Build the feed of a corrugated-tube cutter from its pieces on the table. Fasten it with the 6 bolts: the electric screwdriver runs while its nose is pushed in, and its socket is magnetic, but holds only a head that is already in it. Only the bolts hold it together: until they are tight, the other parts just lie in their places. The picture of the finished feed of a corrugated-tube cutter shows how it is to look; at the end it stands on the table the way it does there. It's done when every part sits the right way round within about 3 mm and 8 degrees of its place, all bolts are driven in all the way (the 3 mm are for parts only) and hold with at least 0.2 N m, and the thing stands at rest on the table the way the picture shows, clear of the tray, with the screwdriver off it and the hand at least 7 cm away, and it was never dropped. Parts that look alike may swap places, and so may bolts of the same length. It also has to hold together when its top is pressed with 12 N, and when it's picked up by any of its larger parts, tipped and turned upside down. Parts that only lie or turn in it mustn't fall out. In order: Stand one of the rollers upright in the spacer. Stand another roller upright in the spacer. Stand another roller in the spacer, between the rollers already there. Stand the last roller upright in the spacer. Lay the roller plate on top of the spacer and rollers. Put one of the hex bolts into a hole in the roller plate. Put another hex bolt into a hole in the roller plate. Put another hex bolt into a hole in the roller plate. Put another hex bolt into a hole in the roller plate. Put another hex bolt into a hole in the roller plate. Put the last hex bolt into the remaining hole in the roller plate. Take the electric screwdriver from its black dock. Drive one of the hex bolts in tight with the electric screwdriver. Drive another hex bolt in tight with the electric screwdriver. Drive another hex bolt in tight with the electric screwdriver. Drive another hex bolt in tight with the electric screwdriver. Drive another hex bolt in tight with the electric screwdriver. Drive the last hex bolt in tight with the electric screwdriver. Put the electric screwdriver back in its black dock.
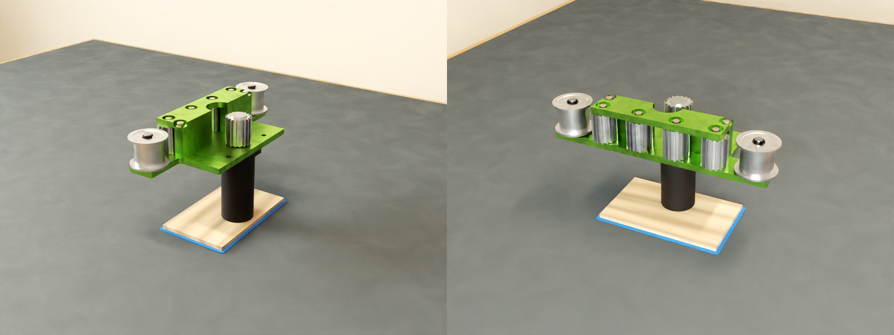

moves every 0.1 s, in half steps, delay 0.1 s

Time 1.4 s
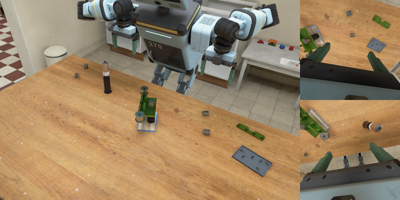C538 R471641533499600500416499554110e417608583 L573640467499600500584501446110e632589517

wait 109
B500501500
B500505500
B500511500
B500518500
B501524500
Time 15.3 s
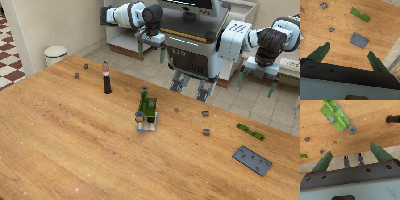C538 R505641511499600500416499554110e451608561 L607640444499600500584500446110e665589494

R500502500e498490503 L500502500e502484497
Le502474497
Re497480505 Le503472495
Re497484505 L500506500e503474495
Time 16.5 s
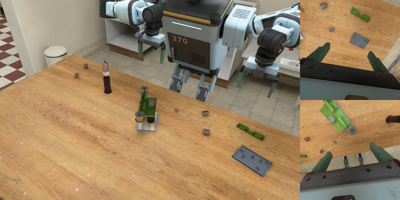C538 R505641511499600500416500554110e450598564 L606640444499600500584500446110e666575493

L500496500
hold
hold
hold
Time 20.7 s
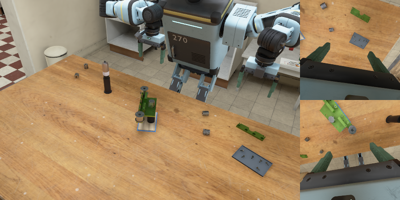C538 R505641511499600500416499554110e450597564 L607640444499600499584500446110e666574493

L500504488491502506500
L499506483487502509500
L498506477483502513500
L494504475480502516500e527520510
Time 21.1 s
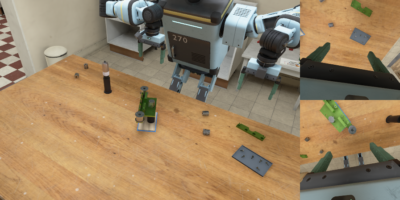C538 R505641511499600500416500554110e450597564 L606641440492599489583501445110e671578494

L491502473478504517500
L486500470473506521500
L480500468471508524500e535544512
L474492467467510526500
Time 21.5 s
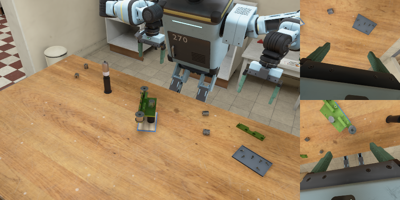C538 R505641511499600500416500554110e450597564 L603641434476593472581503441110e677585496

L465484469465512530500e531550510
L455476469463514533500
L449468472460514534500e523560505
L444460476457516534500e519562503
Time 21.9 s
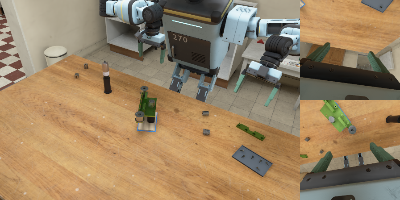C538 R505641511499600500416499554110e450597564 L594636427453574451574503433110e683597498

L438446482453520537500e514566500
L435438487452522538500
L432436495450524537500
L433428505449526536500
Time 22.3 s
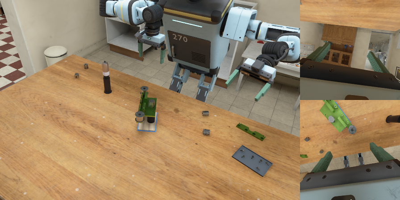C538 R505641511499600500416499554110e450596564 L581623425428537441562495422110e685611497

L433424519448528533500e488554485
L432424533446530532500e482552479
L431426549445534531500
L430434569444538529500
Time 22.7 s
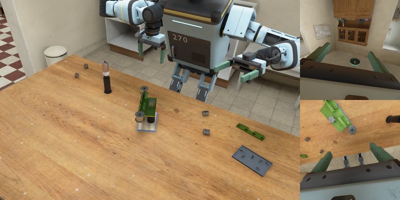C538 R505642511499600500416499554110e450597564 L566607432412495454546475415110e681623493

L432436589441542526500e466532471
L432448611439548525500
L438460631438552520500
L446478646435552516500
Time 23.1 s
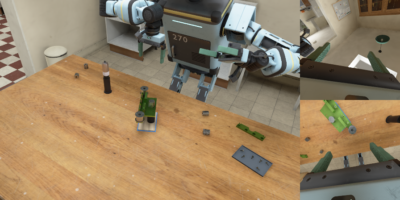C538 R505641511499600500416499554110e450597564 L551595455406466495524443421110e673628486

L457492655430554513500
L470514656431556508500
L483534650429556505500
L496552637429554500500e455484467
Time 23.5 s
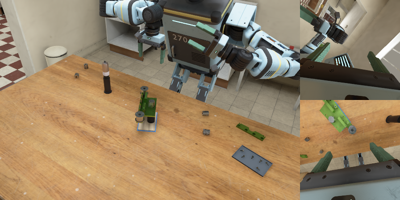C538 R505641511499600500416499554110e450597564 L544597489418472550504410456110e662630478

L507568620427552496500
L517582601428550495500e458470473
L524592579430548491500
L531598555430546487500e462464478
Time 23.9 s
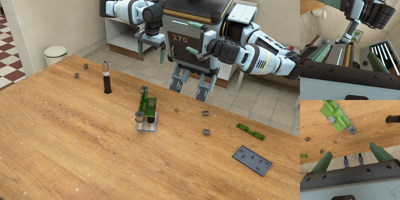C538 R505641511499600500416499554110e450596564 L547614512444511582493401509110e653624472

L535600531431542485500
L539594510432540483500e465460485
L539586491435538480500
L538576474437534479500e469456490
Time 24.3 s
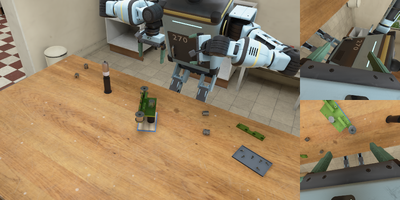C538 R505641511499600500416499554110e450596564 L555634515473558577492419558110e646616469

L537568460442530480500
L538554448445526479500e475456494
L536542443447522479500
L533528440450520478500e478462498
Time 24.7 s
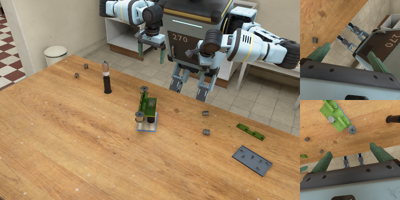C538 R505642511499600500416499554110e450597564 L563647505498587549497451587110e640608467

Re500498500 L530518441453516480500
L526510443460512482500e484466499
L523506448464510482500
L518492452466510486500
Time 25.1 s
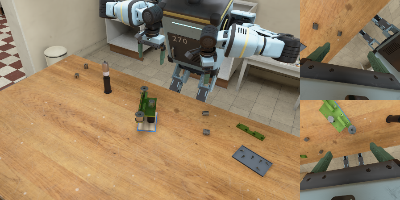C538 R505641511499600500416500554110e450598564 L569650492515597519501480598110e637601467

L517496461473508487500e491476504
Re501496503 L514496466479504489500
L510494473484504492500e494484501
L505492482489502495500
